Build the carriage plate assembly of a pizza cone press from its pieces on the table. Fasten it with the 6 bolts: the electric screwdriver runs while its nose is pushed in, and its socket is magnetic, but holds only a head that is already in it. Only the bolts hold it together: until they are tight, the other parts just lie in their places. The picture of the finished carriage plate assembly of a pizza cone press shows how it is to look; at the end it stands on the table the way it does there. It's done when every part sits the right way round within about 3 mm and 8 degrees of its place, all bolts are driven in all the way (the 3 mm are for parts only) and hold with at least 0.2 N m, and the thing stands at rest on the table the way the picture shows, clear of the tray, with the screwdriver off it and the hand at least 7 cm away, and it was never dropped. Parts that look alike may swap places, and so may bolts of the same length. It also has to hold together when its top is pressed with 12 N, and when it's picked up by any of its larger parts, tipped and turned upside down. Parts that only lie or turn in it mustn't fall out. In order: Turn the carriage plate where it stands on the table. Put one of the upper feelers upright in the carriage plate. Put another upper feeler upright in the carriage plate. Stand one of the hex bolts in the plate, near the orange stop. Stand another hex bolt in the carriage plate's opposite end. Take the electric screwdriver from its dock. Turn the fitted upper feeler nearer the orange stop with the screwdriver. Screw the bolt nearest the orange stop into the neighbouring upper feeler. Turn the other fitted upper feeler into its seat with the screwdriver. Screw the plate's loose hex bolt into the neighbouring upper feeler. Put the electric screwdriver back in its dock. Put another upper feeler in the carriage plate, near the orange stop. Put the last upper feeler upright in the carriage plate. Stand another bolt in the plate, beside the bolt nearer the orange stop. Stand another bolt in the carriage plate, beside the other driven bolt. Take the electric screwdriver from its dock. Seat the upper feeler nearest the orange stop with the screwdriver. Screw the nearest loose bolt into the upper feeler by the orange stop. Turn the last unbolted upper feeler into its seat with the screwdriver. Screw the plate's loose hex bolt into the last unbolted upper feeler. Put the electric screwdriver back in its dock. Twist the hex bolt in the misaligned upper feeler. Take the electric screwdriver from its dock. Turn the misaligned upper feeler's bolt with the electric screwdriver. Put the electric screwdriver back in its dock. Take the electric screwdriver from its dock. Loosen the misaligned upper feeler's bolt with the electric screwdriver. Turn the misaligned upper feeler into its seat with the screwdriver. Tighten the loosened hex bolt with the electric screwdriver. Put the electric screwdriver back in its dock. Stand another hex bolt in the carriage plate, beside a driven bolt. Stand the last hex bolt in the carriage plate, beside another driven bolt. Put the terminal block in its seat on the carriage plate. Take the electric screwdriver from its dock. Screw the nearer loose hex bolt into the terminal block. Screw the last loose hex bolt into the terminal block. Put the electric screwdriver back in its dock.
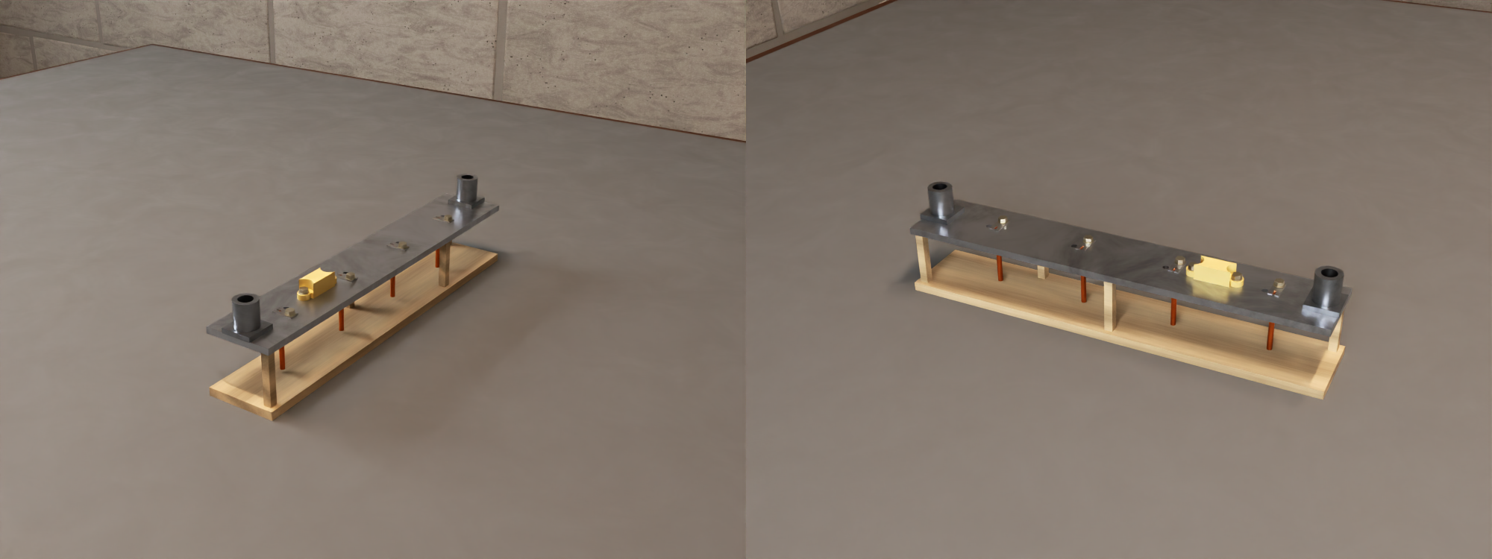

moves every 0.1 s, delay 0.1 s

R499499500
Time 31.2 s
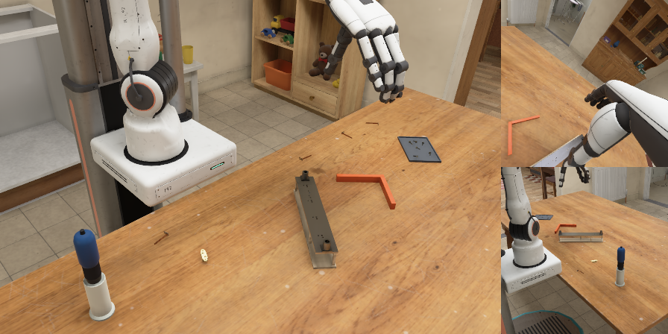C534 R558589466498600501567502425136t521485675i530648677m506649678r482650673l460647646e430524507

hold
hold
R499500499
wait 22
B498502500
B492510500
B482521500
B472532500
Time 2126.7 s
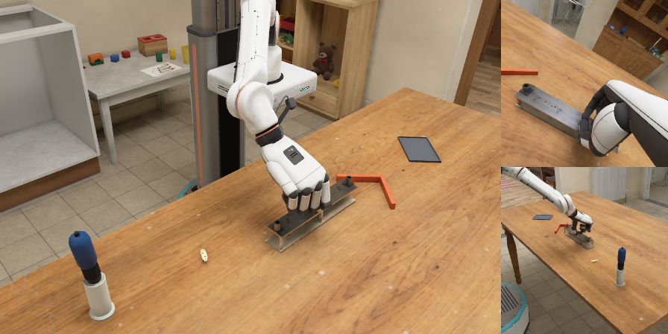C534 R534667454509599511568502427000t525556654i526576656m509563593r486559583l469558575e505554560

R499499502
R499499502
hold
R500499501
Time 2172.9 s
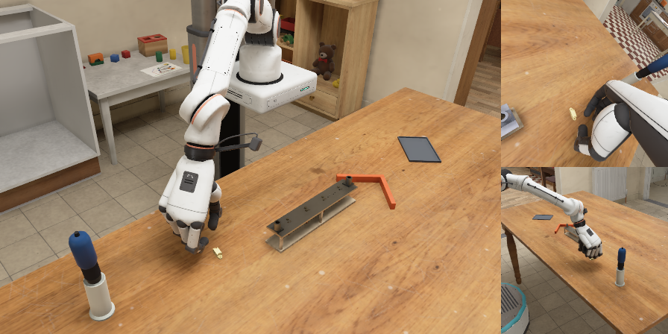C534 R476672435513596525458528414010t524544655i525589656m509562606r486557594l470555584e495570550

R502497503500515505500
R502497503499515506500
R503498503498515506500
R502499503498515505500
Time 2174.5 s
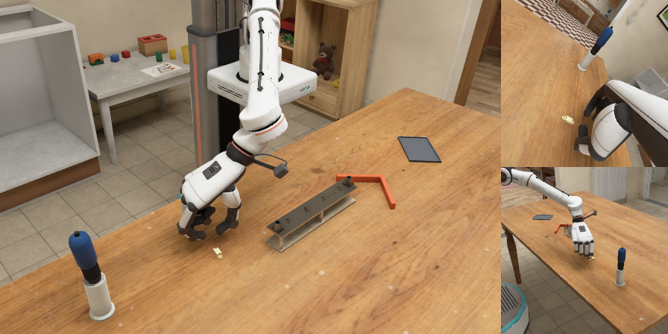C534 R477673438501600502408501460010t524544655i525589656m509562606r486557594l470555584e508567551

hold
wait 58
R501500499500499500500
R503502496500498500500
R506506492500497499500
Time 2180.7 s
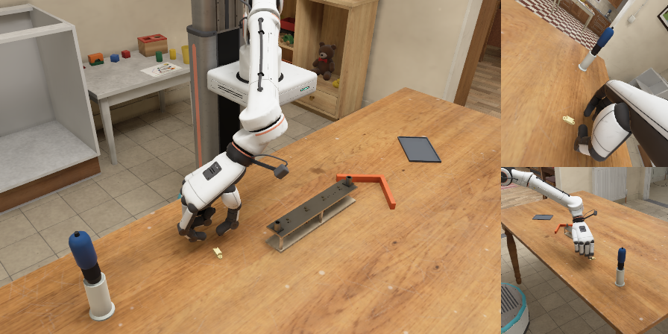C534 R477673437501600502409502459010t524544655i525589656m509562606r486557594l470555584e508567551

R507509490499496499500
R506510491499496500500
R505507493499497500500
R503506496
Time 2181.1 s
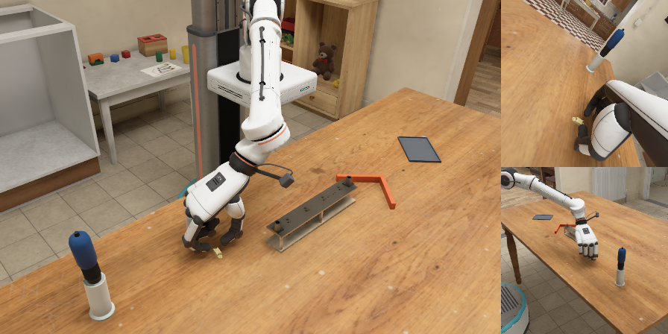C534 R479677433501600502411502454010t524544655i525589656m509562606r486557594l470555584e509572548

R501504498
R500504501
R500503502
R500502502
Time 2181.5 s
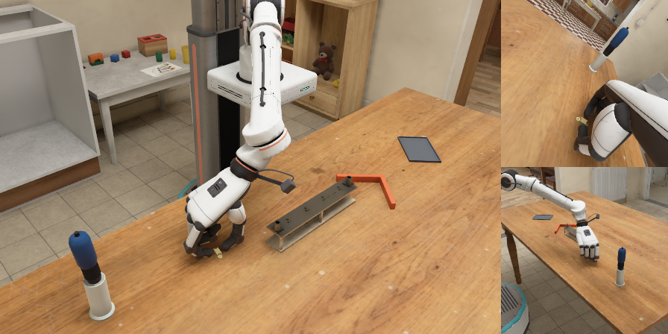C534 R480680432502600502412502453010t524544655i525589656m509562606r486557594l470555584e509575547

hold
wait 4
R500499501
R499499500
R499500500500499500500
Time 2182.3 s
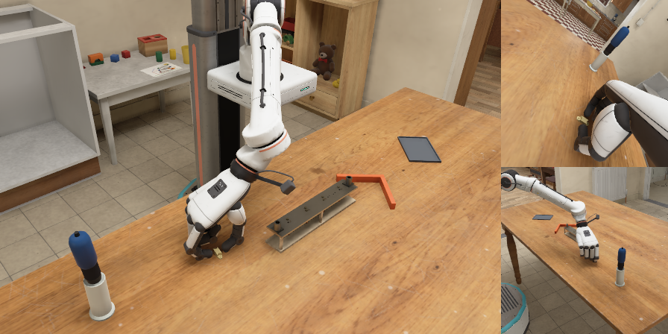C534 R480681432502600501412502453010t524544655i525589656m509562606r486557594l470555584e509575547

R499500500
R500500501
hold
Ri500500501
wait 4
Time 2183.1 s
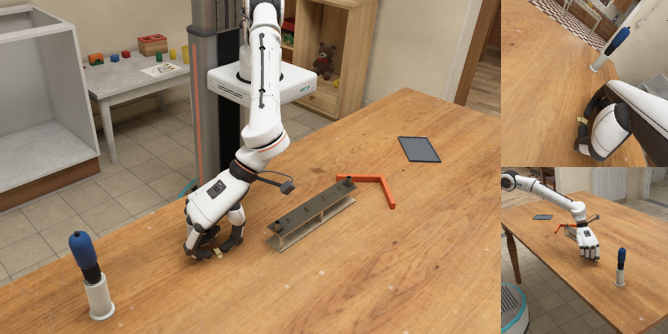C534 R480681432501600501412502453009t524544655i525588656m509562606r486557594l470555584e509575547

R500499501
R501498501t500505500i500495501
Ri500495500
Ri500495500
Rt501503500i501494500
Rt500503500
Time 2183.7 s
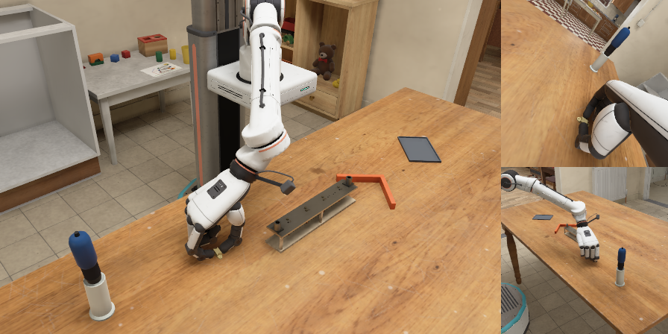C534 R480680432501600501412502453003t524549655i525585657m509562606r486557594l470555584e509575547

Ri501495500
Rt500499499i500499499
Rt500502498i500497498m500500498r500500499l501500499
Rt501505497i501495497m500499495r500500496l501501496
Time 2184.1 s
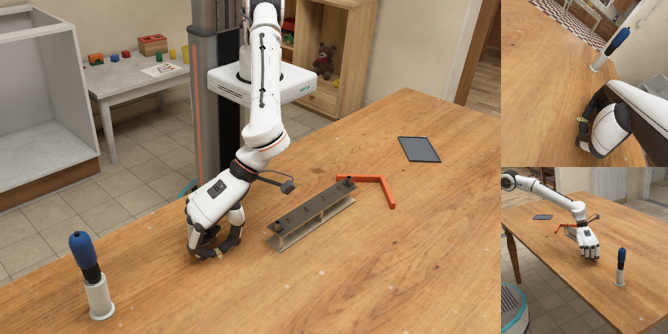C534 R480680432502600501412502453000t524550655i526580657m509562606r486557594l470555584e509575547

Rt501506497i501494497
Rm500500495r500500496l501501496
Rt501506498i501494498m500500495r500500496l501501497
Rr500500496l500501497
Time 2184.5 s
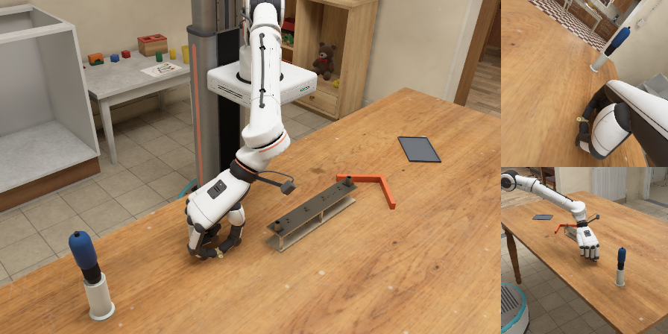C534 R480681432502600502412502453000t524551654i526579656m509561601r486557590l470556581e509575547

Rm500500496r500501496l500501497
Ri501494497m500500496r500501496l500501497
Rm500500496r500501496l500501497
Rm500500496r499501496l500501497
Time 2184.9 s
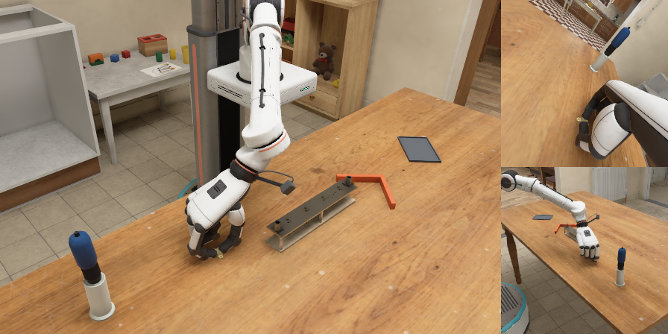C534 R480681432502600502412502453000t524551654i526579657m509562595r486557585l470557577e509575547

Rm500501497
Rr499502498l500501498
Rm500502498l500501499
Rr500502499
R500497502r500502499
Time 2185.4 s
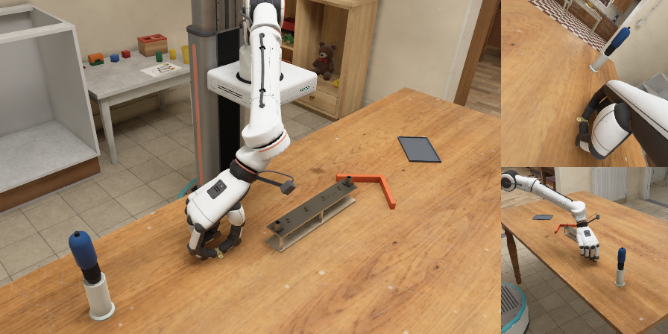C534 R480681432502600502412502453000t524551654i526579657m509562590r486559580l469559573e509575547

R500493502
R499490501
R499489501
R500491501
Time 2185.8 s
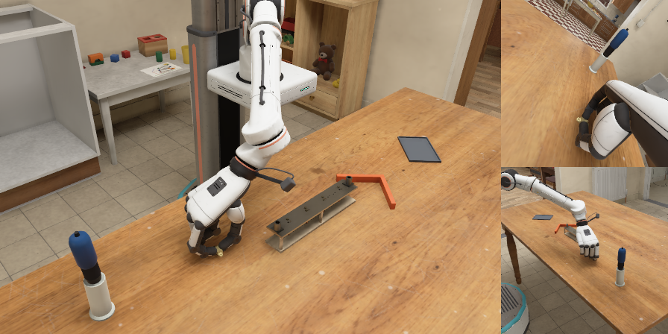C534 R480678432501600501412502453000t524551654i526579657m509564589r486561580l469560572e509574548

hold
hold
hold
R500498501
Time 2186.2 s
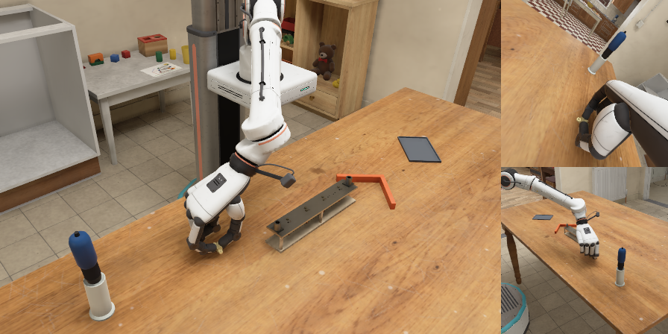C534 R480676432502600502412502453000t524551654i526579657m509564589r486561580l469560572e509573548

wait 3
R500496501
R500493501
R503486503501498499500
R508479506503494497500
